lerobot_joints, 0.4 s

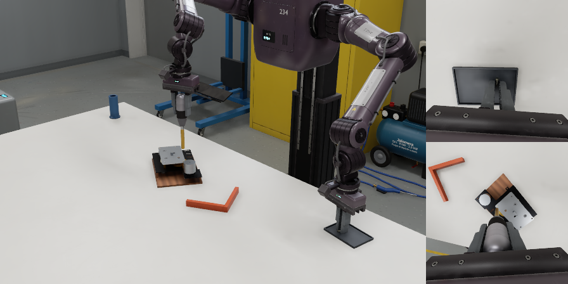R joints 110 8 -116 77 -71 24 -44, 541 -26 234, 0 0 -100, 38 -92 0, 35. L joints 84 70 -122 71 -53 9 -96, 423 542 15, 0 0 -100, -19 -98 0, 8. Torso joints 751. Base. Camera 1534 1290 842, -60 -70 -40, -76 65 -1
{"right_j1.pos": 110.2, "right_j2.pos": 8.1, "right_j3.pos": -116.4, "right_j4.pos": 77.1, "right_j5.pos": -71.1, "right_j6.pos": 24.4, "right_j7.pos": -44.0, "right_grip.pos": 31, "left_j1.pos": 83.5, "left_j2.pos": 70.1, "left_j3.pos": -121.9, "left_j4.pos": 71.3, "left_j5.pos": -52.5, "left_j6.pos": 9.3, "left_j7.pos": -95.6, "left_grip.pos": 7, "t1.pos": 750.5, "forward.pos": 0.0, "left.pos": 0.0, "turn_left.pos": 0.0}

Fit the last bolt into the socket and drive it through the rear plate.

{"right_j1.pos": 110.3, "right_j2.pos": 8.1, "right_j3.pos": -116.3, "right_j4.pos": 77.1, "right_j5.pos": -71.2, "right_j6.pos": 24.4, "right_j7.pos": -44.0, "right_grip.pos": 0, "left_j1.pos": 83.3, "left_j2.pos": 70.0, "left_j3.pos": -122.0, "left_j4.pos": 71.2, "left_j5.pos": -52.3, "left_j6.pos": 9.4, "left_j7.pos": -95.6, "left_grip.pos": 0, "t1.pos": 750.6, "forward.pos": 0.0, "left.pos": -0.1, "turn_left.pos": 0.0}
